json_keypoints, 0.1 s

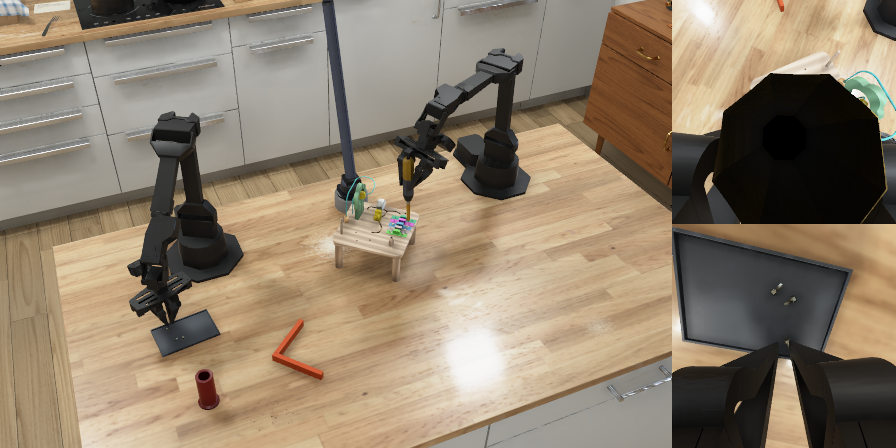R 300 -616 34, 0 0 -100, 37 -93 0, 9. L 271 42 243, 13 -42 -90, -94 -33 2, 28. Camera 1589 -671 1310, -73 28 -63, 37 93 -1
{"right": {"points": [299.3, -615.6, 153.9, 294.3, -601.9, 33.9, 305.1, -629.3, 33.9]}, "left": {"points": [255.4, 92.4, 350.9, 248.5, 34.5, 243.3, 293.5, 50.4, 242.5]}}

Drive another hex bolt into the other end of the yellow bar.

{"right": {"points": [299.6, -616.3, 149.2, 294.0, -603.0, 29.1, 304.7, -630.0, 29.2]}, "left": {"points": [255.3, 92.2, 351.1, 251.0, 35.1, 243.5, 291.1, 49.3, 242.8]}}
